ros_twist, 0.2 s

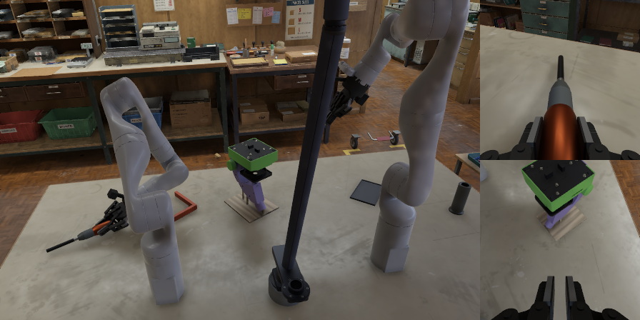R 356 -231 361, 9 52 -85, 98 -18 0, 11. L 331 551 42, -31 85 -43, 93 35 3, 34. Camera -644 199 813, 86 -11 -50, -14 -99 -3

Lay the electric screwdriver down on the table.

right_twist: {linear: {x: 0.000, y: 0.000, z: 0.000}, angular: {x: 0.00, y: 0.00, z: 0.00}}
right_gripper: {position: 0.011}
left_twist: {linear: {x: 0.001, y: 0.005, z: -0.056}, angular: {x: 0.06, y: 0.10, z: 0.02}}
left_gripper: {position: 0.000}
